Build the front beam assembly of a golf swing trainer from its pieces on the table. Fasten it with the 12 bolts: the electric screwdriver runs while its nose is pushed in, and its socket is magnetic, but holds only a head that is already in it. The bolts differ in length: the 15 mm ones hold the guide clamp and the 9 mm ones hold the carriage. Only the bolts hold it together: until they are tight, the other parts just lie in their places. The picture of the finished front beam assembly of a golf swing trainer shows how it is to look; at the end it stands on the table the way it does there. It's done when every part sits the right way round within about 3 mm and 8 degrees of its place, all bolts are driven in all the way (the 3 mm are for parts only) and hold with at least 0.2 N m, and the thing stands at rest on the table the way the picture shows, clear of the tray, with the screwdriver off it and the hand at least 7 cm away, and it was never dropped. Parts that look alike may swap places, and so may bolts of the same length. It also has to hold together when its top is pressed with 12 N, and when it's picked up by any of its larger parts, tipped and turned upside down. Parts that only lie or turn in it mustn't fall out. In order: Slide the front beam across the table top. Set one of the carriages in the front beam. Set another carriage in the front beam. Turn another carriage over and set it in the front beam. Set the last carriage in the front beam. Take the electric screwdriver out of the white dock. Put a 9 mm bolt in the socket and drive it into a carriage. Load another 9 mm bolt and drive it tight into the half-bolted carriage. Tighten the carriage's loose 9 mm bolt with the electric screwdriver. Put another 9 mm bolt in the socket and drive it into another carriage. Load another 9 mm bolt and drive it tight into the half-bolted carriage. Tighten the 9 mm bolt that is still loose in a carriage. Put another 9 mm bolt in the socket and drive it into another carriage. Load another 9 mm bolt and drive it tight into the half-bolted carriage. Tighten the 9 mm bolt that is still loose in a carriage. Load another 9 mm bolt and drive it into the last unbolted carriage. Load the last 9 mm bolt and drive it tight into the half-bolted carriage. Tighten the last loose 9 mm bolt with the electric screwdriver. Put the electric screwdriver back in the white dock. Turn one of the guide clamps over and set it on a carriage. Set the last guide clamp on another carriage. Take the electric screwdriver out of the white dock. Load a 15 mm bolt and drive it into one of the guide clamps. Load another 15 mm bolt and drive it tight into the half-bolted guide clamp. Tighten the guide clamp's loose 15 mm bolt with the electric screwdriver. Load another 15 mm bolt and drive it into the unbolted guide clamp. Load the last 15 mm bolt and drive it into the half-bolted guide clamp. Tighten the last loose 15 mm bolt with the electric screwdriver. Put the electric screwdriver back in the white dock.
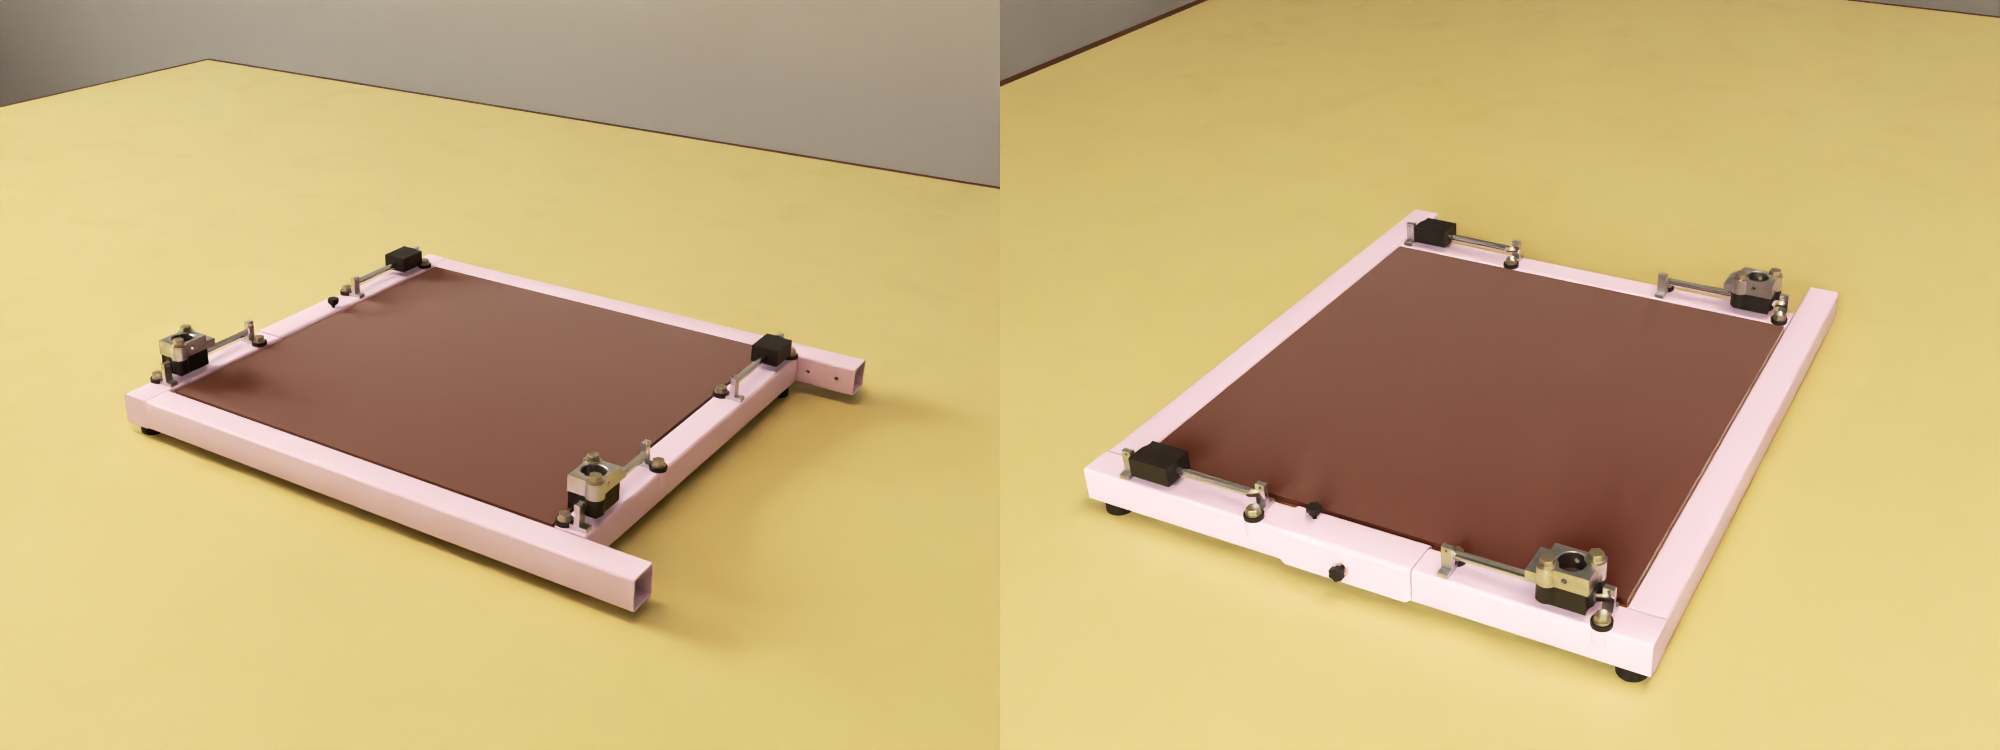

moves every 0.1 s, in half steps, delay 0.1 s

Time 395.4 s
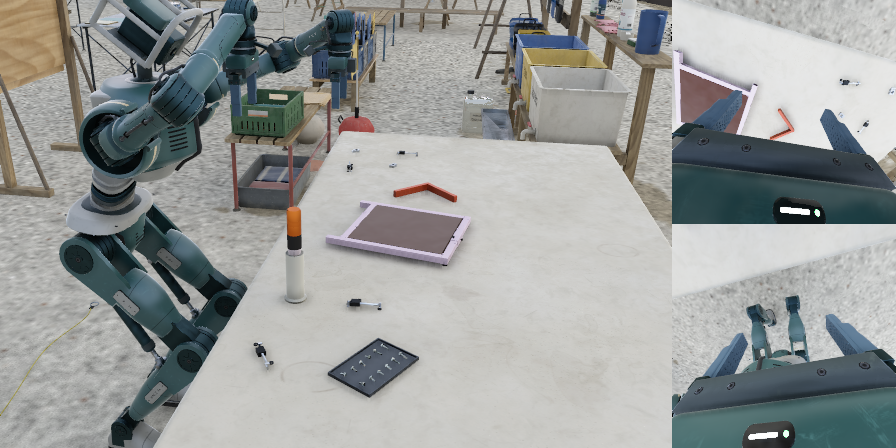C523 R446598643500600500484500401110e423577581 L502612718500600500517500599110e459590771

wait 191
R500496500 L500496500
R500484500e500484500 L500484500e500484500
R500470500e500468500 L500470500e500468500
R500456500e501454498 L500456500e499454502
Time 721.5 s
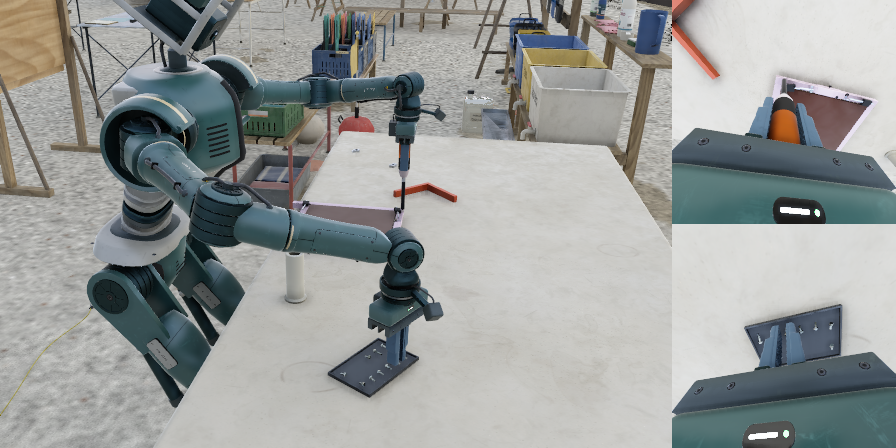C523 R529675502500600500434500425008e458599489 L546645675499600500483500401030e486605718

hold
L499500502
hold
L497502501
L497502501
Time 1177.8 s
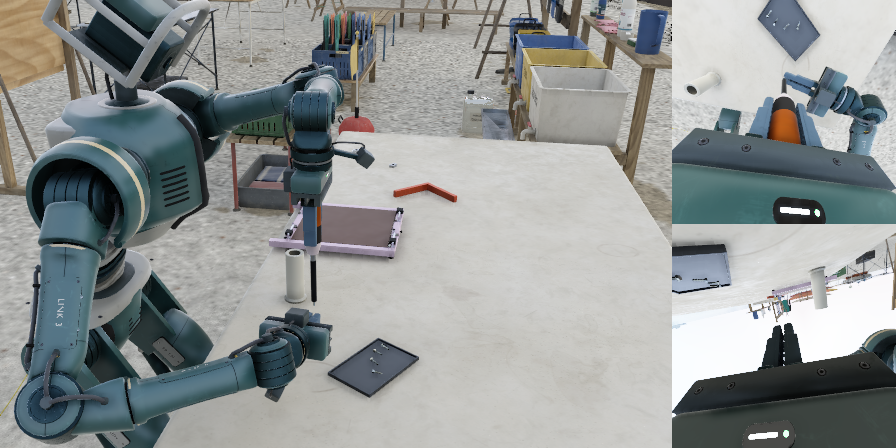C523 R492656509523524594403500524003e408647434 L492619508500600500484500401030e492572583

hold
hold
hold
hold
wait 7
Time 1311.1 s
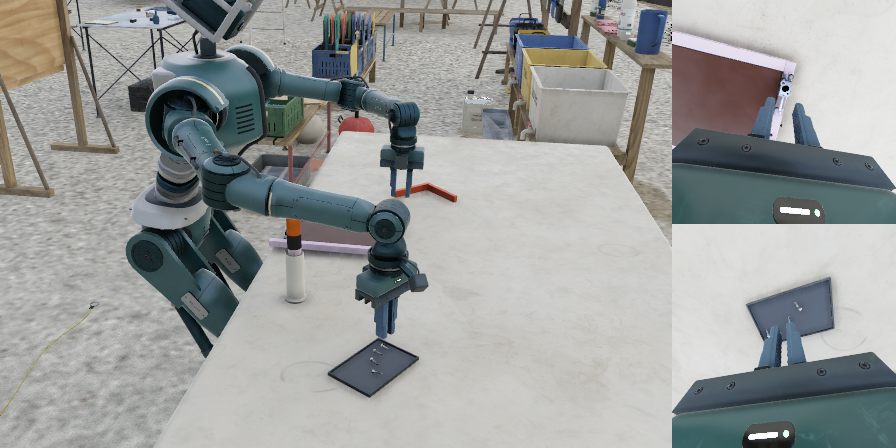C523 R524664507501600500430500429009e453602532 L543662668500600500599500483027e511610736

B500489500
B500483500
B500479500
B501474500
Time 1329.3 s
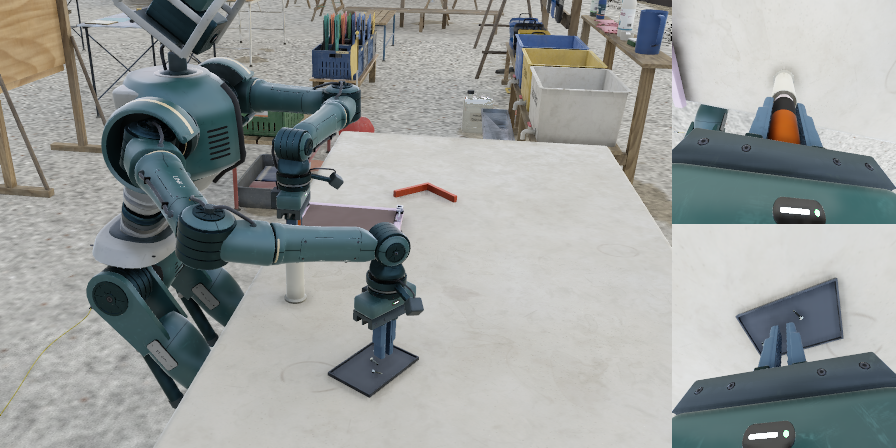C523 R523675506500600500426500433009e452607486 L480651568499600500485500401030e504592639

R488512505 L501460503
R488516505 L500444500
R491520504 L498436499
R495518502 L498432499
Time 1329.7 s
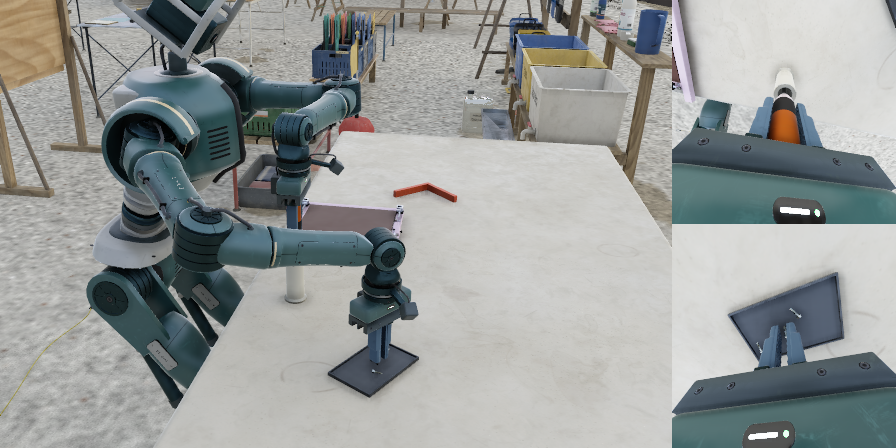C523 R521678507500600500426500433009e451608486 L480640568499600500485500401030e504587639

R497516501 L497432496
R498512499 L497432496
R498508499 L499434497
R501504498 L498442499
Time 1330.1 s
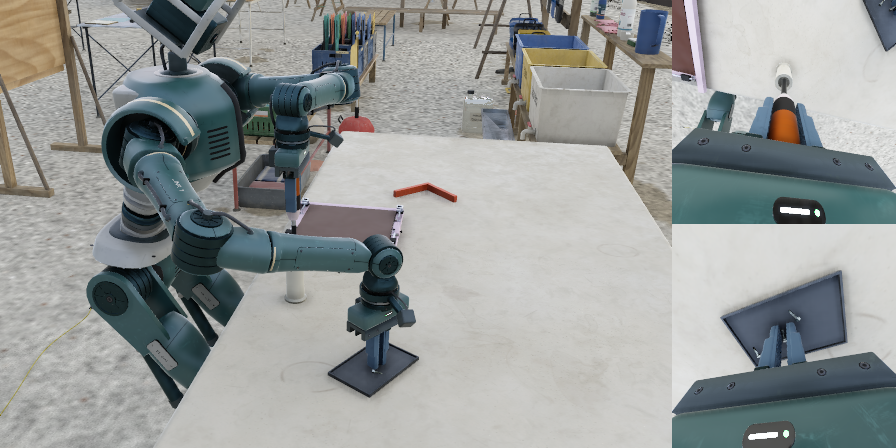C523 R520681507500600500426500433009e451609486 L480626568499600500485500401030e503580639

R501502498 L500452500
L502466501
R500502500 L502480501e495480502
L500490500
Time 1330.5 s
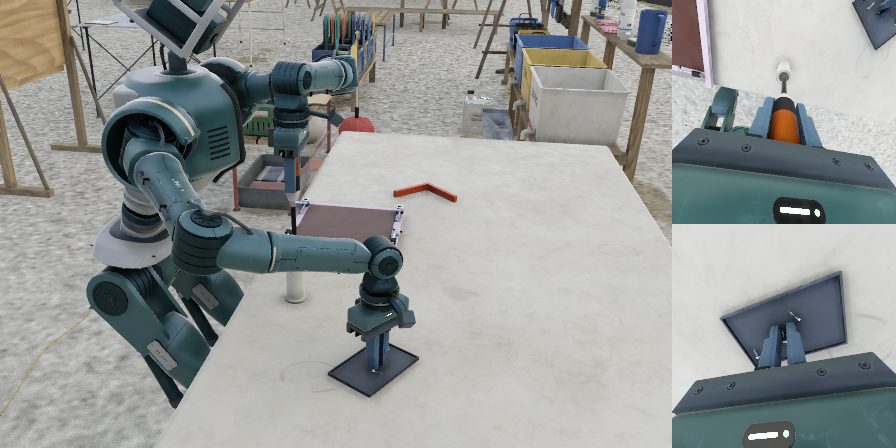C523 R520681507500600500426500433009e451609486 L480618568499600500485500401030e501575639

L500494500
hold
hold
R500502500500500500491
hold
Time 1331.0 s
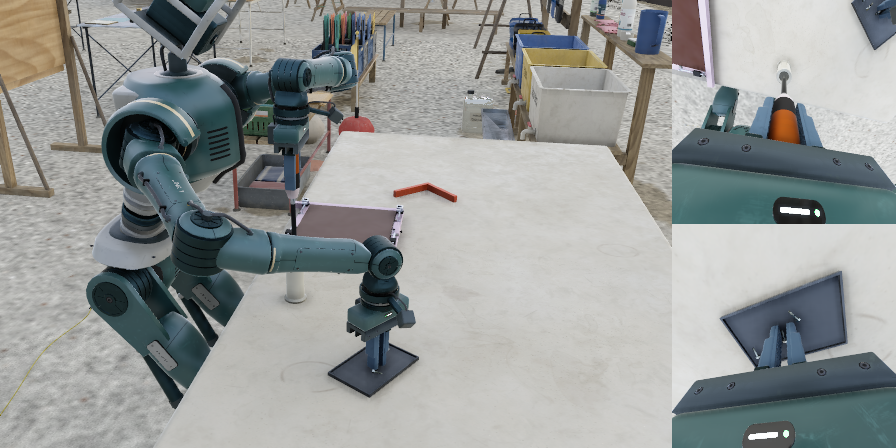C523 R520681507500600500426500433009e451609486 L480617568499600500485500401030e501574639

hold
hold
hold
hold
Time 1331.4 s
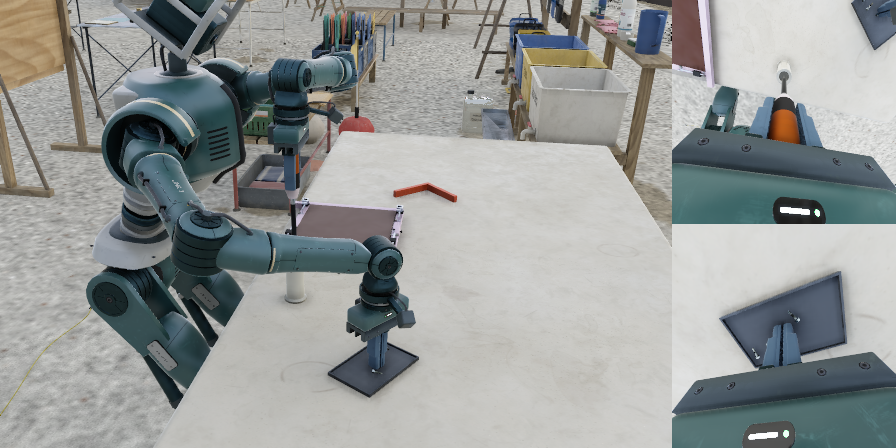C523 R520681507500600500426500433002e451609486 L480617568499600500485500401030e501574639

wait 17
R502498501 L506498501
R501492503503502499500 L515496501
R499478511508506498500 L530492503
R494462519515510497500 L546492504
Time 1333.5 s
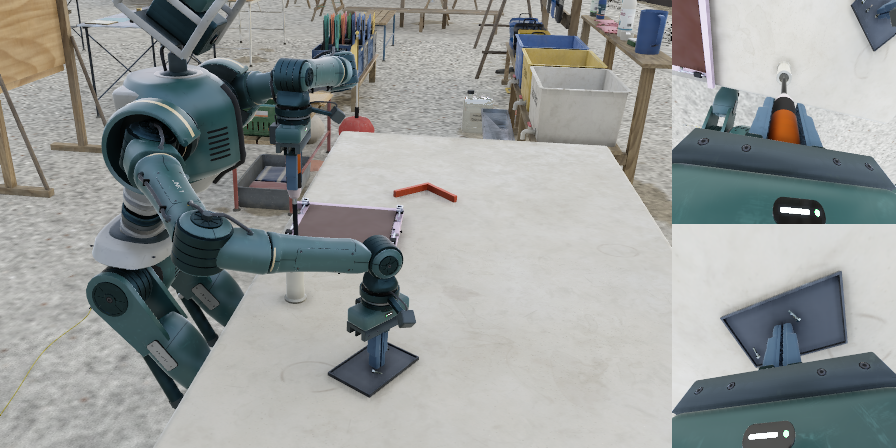C523 R520680508501600501425501433002e450609485 L482617568499600500485500401030e502574640

R488452535527518496500 L559494505
R482446550539526496500 L566496504
R479448564547532498500 L560496503
R477450576555534500500 L546496504
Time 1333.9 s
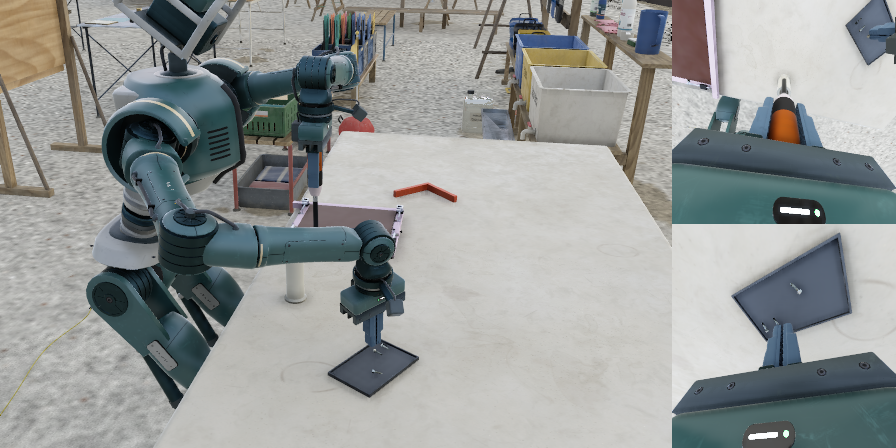C523 R518669516506597523416517448002e442607481 L495616569499600500485500401030e503575642

R476460582558534502500 L528498504
R476468587559534505500 L513500500
R474476590561532508500e465506490
R472480594562528511500
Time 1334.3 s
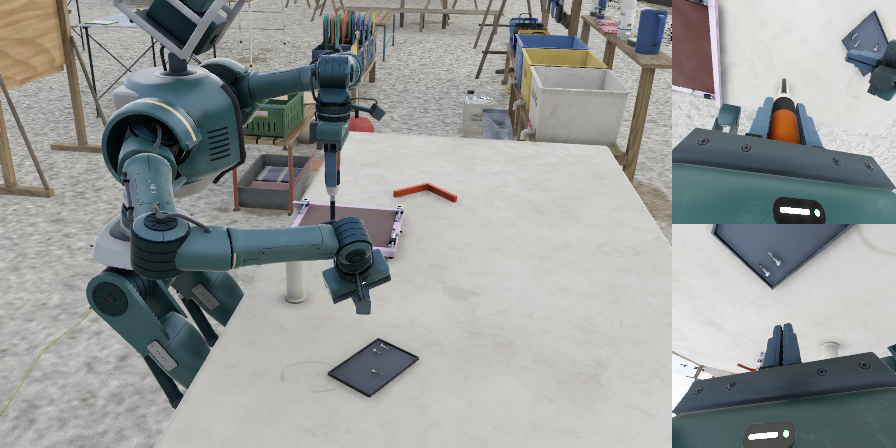C523 R513661534514580558407530481002e434608478 L500616569499600500485500401030e503575643

R473484592562526515500 L500498500
R471484591561522517500
R471488587561520517500 L502502501
R473492583558516518500 L503506499
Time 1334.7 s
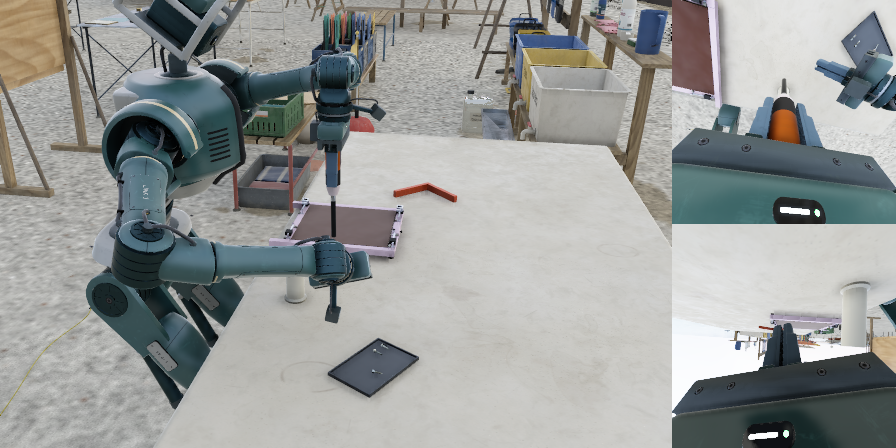C523 R507657554520549585403521511002e429613478 L500616569499600500485500401030e503575643

R475496571552512517500 L503508499
R480498553543508514500 L500510500
R485502535530506512500 L499508502
R491504520517502507500 L500506500
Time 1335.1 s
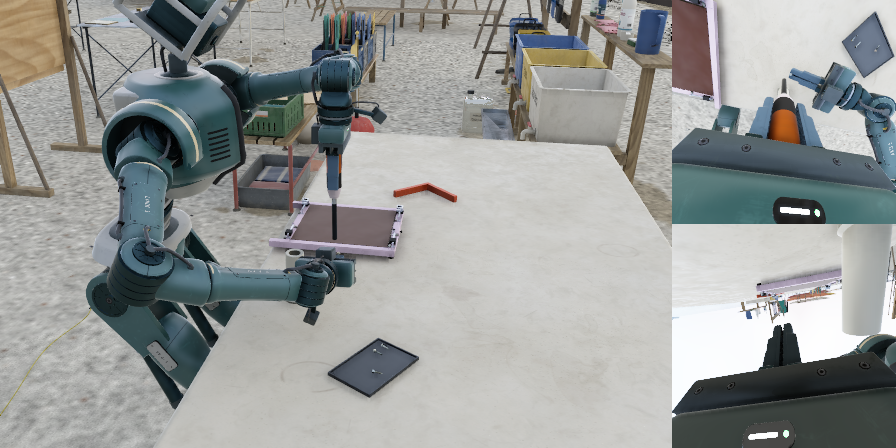C523 R502656567523519595403503523002e427622481 L500618569499600500485500401030e503577643

R494504511508500502500
hold
hold
hold
